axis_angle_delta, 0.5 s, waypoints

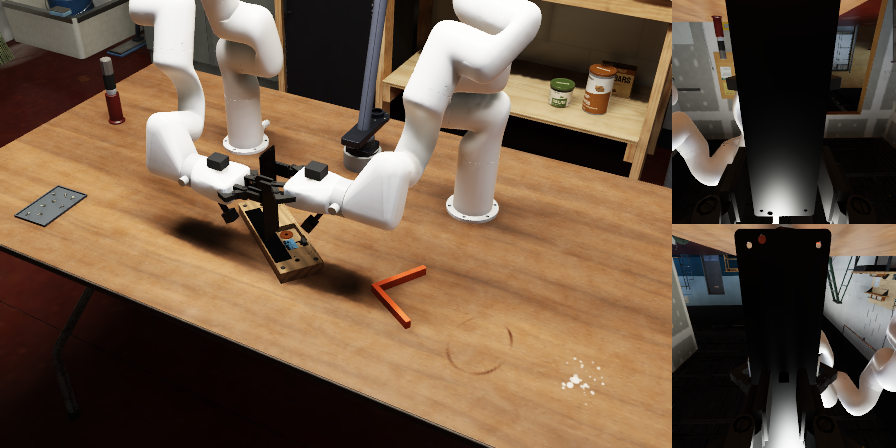R 446 -22 164, 0 100 0, -100 0 1, 20. L 446 22 213, 0 -100 0, 100 0 0, 53. Camera 1548 773 1049, -71 -39 -58, -48 88 0

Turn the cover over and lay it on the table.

right position: 0.1 -0.1 0.0; rotation: -0.03 -0.05 -1.00 0.3; gripper: 0.0
left position: 0.0 0.0 0.0; gripper: 4.6
